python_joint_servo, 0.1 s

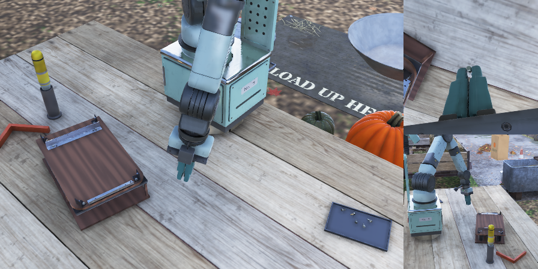R joints -58 42 -23 123 15 17 0, 333 190 118, 12 -14 -98, -44 88 -18, 6. Camera 835 708 871, -56 -51 -66, -67 75 -1
arm.servo_j([-1.015, 0.742, -0.393, 2.142, 0.258, 0.304, -0.002])
arm.gripper.move(0.006)

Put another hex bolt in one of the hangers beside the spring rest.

arm.servo_j([-0.999, 0.729, -0.479, 2.237, 0.335, 0.191, 0.116])
arm.gripper.move(0.000)
